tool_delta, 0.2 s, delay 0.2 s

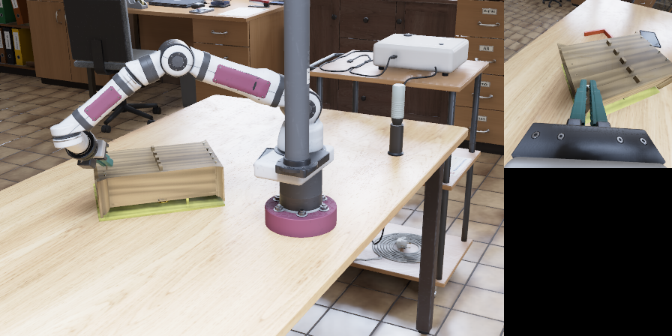R -369 625 1707, 14 56 82, 98 0 -17, 6. Camera 1517, -1 35 93, 100 2 0

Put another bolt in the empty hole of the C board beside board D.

R500485518501500499494
